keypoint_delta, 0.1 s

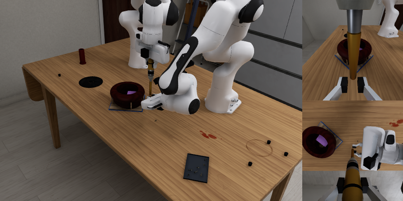R 15 545 1193, -1 100 -1, 66 0 -75, 29. L 23 721 1182, -63 29 72, 75 0 66, 18. Camera 859, 1 53 85, 100 -3 0

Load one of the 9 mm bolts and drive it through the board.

R500499499519500480481501524 L500500500
